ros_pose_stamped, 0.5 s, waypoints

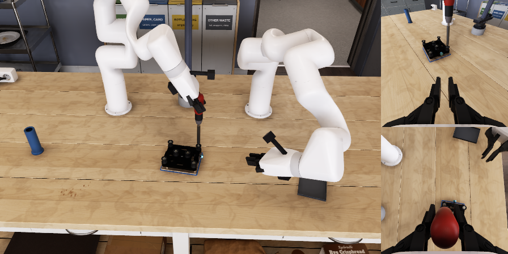R 371 57 252, 0 50 -87, 100 0 0, 34. L 535 248 141, -54 -72 -43, -80 60 0, 14. Camera 1351 71 936, -78 -4 -63, -4 100 -1
right_pose: {position: {x: 0.3714, y: 0.0567, z: 0.2518}, orientation: {x: -0.683, y: -0.684, z: -0.182, w: 0.182}}
right_gripper: {position: 0.0344}
left_pose: {position: {x: 0.5347, y: 0.2480, z: 0.1410}, orientation: {x: 0.376, y: -0.757, z: 0.240, w: 0.479}}
left_gripper: {position: 0.0140}

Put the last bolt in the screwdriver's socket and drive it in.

right_pose: {position: {x: 0.3707, y: 0.0569, z: 0.2489}, orientation: {x: -0.683, y: -0.683, z: -0.182, w: 0.183}}
right_gripper: {position: 0.0000}
left_pose: {position: {x: 0.5347, y: 0.2481, z: 0.1411}, orientation: {x: 0.376, y: -0.756, z: 0.240, w: 0.479}}
